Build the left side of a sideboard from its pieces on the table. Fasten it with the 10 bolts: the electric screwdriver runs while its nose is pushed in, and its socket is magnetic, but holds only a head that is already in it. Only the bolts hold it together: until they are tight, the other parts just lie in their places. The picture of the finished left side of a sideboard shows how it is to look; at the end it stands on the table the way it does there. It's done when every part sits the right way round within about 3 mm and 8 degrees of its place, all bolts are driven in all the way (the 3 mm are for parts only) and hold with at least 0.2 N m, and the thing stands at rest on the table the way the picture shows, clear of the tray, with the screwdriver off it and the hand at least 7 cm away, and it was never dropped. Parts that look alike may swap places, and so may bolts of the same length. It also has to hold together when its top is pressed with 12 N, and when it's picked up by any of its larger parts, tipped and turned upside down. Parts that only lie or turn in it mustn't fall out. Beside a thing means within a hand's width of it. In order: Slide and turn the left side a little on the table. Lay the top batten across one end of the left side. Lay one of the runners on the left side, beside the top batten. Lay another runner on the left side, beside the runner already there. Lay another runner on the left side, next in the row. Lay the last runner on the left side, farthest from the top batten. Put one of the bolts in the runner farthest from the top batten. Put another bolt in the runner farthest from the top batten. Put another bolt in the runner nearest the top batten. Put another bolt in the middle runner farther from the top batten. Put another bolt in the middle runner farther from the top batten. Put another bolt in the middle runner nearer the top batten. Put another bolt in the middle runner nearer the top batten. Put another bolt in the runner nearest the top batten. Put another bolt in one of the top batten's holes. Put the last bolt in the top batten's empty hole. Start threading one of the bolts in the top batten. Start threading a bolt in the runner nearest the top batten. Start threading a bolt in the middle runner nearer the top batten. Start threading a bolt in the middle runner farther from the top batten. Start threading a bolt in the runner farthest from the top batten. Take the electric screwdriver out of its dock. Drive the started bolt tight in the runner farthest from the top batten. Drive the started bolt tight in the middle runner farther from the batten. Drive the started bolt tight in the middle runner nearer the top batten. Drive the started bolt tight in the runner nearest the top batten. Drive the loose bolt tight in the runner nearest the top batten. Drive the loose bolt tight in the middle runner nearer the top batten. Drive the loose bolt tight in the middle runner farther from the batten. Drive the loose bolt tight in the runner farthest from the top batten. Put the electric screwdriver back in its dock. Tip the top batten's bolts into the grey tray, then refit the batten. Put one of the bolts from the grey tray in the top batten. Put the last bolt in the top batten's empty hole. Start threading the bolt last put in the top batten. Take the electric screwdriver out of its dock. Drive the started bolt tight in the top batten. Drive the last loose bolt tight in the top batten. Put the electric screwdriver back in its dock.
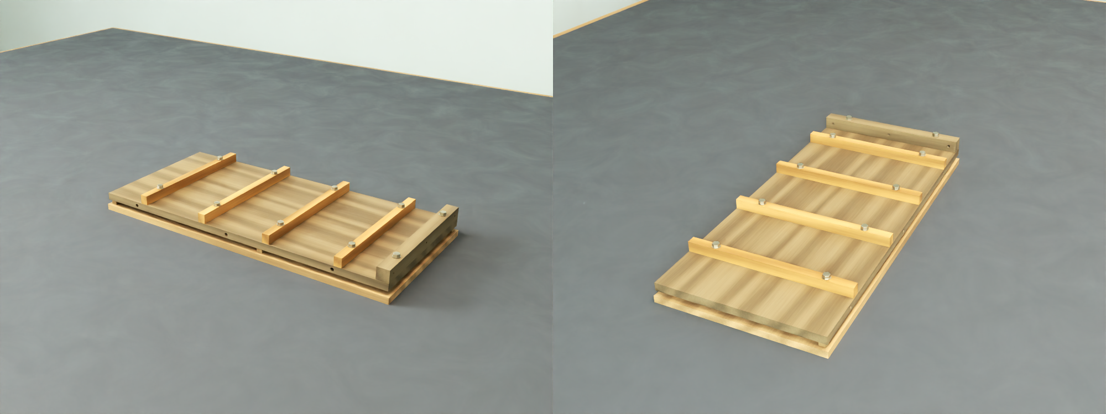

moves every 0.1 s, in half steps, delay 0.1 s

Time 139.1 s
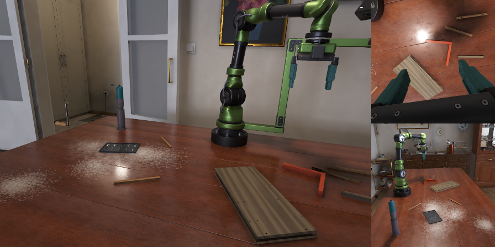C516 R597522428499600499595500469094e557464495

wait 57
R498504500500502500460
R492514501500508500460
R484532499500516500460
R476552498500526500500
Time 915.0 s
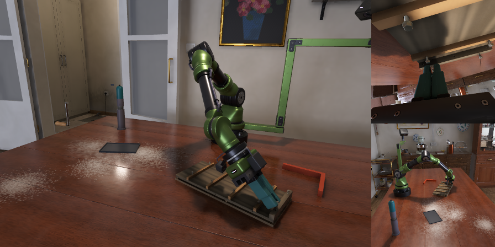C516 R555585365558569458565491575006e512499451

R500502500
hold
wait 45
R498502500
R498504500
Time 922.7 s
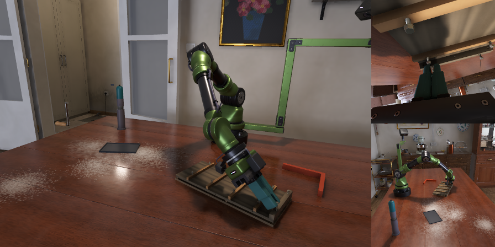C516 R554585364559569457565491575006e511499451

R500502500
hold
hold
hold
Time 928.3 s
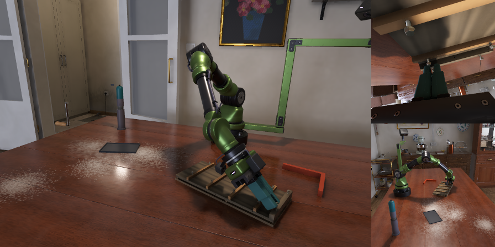C516 R554586365559568457565491575006e511500451

hold
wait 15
R500498500
R500494500
R500494500
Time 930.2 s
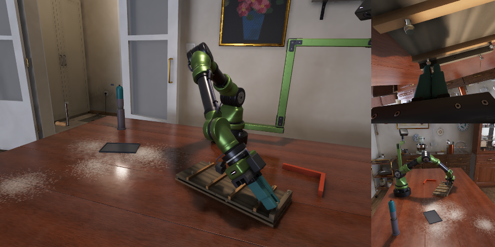C516 R554585365559569457565491575006e511500451

hold
R500502500
hold
hold
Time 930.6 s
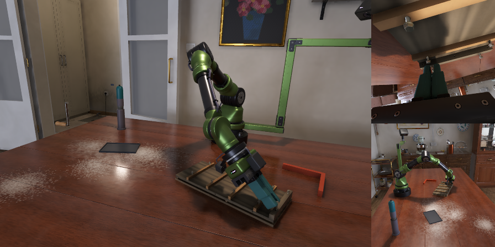C516 R554585365559569457565491575006e511500451

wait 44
R500502502
hold
R500504500
R500506500
R500506500
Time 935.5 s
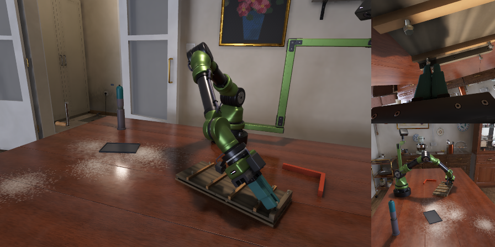C516 R554586365559568457565491575006e511500451

R500506500
R500500500
hold
hold
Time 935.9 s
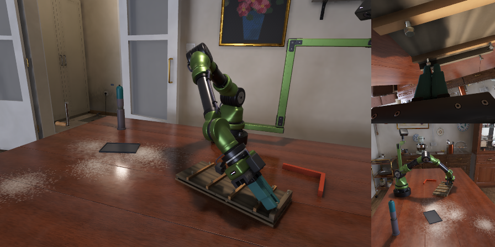C516 R554586365559568457565491575006e511500451

hold
hold
hold
hold
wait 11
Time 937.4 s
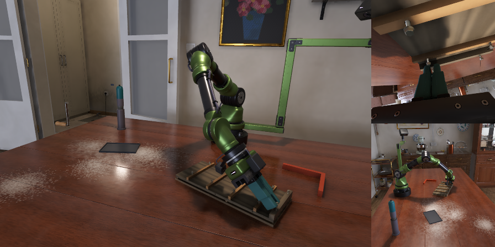C516 R554586365559569457565491575006e511500451

hold
R500498500
R500494498
hold
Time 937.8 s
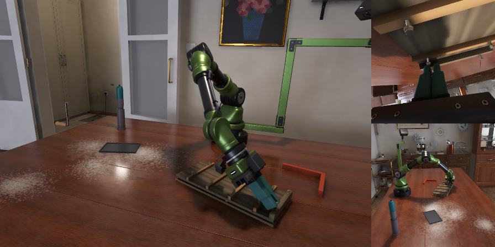C516 R554585365559569457565491575006e511500451

hold
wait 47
R502502500
R502504500
R500506500
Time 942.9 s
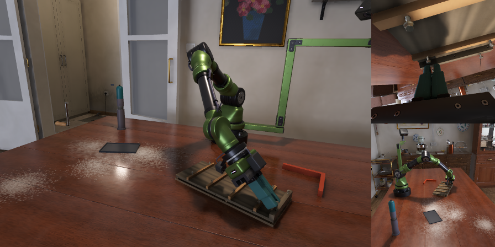C516 R555585364559569457565491575006e511500451

R500506500
R500506500
hold
R500500500500500500500
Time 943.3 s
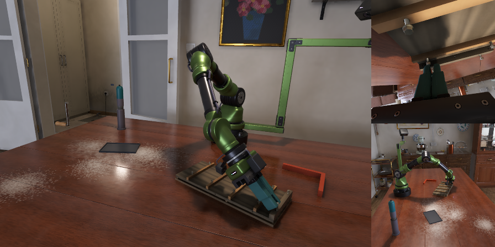C516 R555586364559568457565491575006e511500451

hold
hold
hold
hold
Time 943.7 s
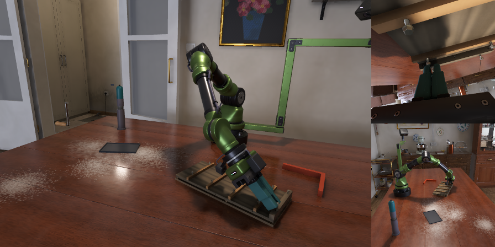C516 R555586364559568457565491575006e511500451

hold
hold
hold
hold
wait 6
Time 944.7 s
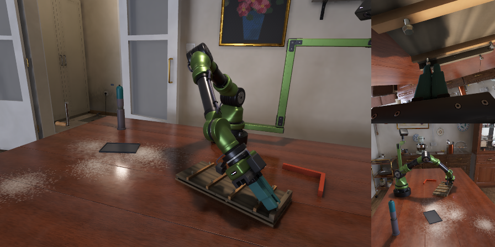C516 R555586364559568457565491575006e511500451

hold
hold
hold
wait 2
R500496500
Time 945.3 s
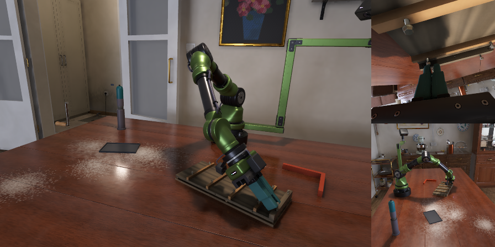C516 R555586364559568457565491575006e511500451

R500492500
R500496500
R500502500
hold
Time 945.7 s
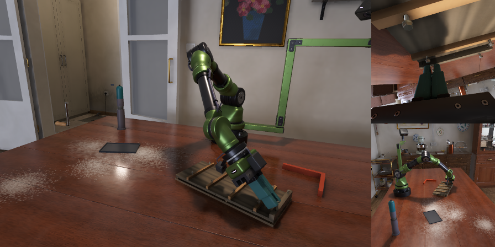C516 R555585364559568457565491575006e511500451

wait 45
R498500500
hold
R498502500
hold
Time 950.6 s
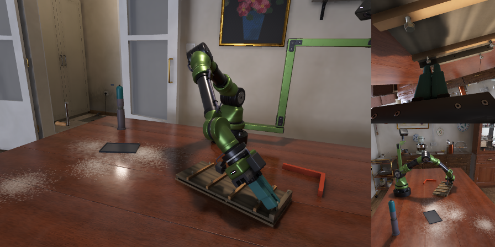C516 R554585364559568457565491575006e511500451

R498504500
R500504500
R500504500
R500506500
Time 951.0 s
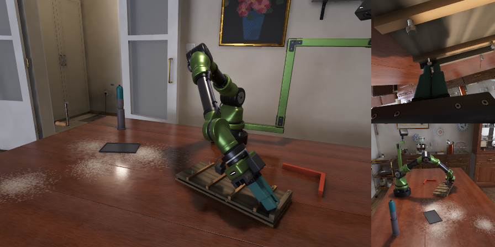C516 R554586364559568457565491575006e510501451

hold
R500500500
hold
hold
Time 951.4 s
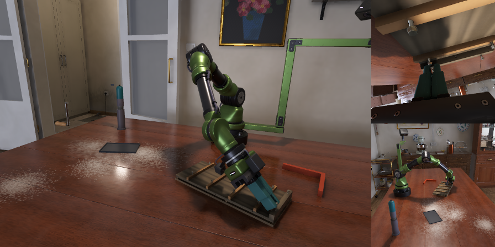C516 R554586364559568457565491575006e510501451

hold
hold
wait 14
R500496500
R500494500
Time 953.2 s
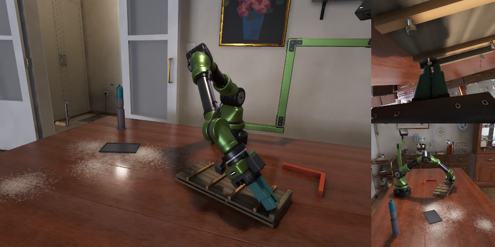C516 R554585364559568457565491575006e511500451

hold
R500502500
hold
hold
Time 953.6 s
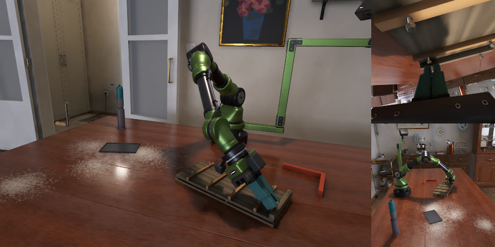C516 R554585364559568457565491575006e511500451

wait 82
R500500502
R499500504
hold
R502502502
R502504500
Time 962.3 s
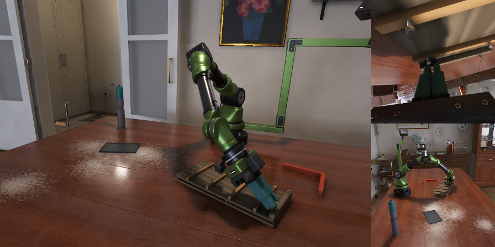C516 R554585365559568457565491575006e510500451

R500504500
R500504500
hold
R500506500
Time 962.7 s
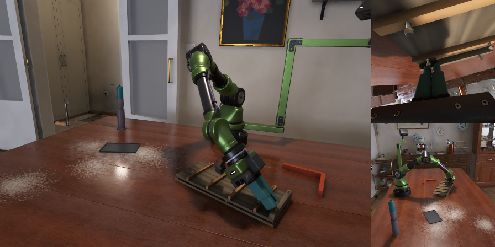C516 R554586365559568457565491575006e510500451

hold
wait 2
R500510500
R500512500500500500514
R500500500500500500505
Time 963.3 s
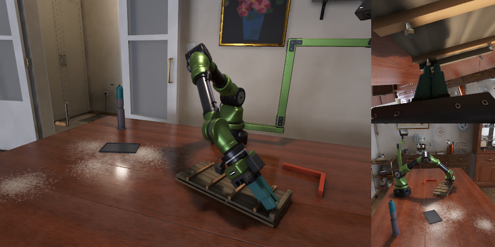C516 R554586365560567457565491576006e510501451

hold
hold
hold
hold
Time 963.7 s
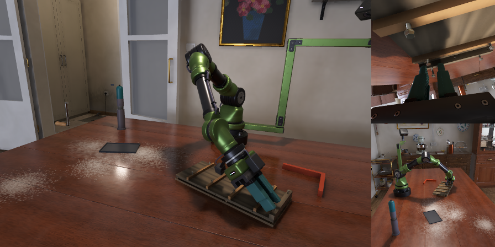C516 R554586365560567457565491576020e510501451

hold
hold
hold
hold
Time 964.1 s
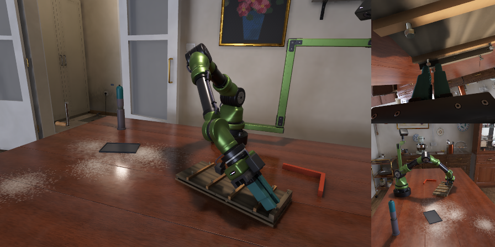C516 R554586365560568457565491575011e510501451

hold
hold
hold
hold
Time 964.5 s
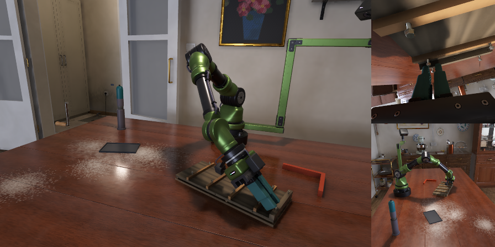C516 R554586365560568457565491576011e510501451

hold
hold
hold
hold
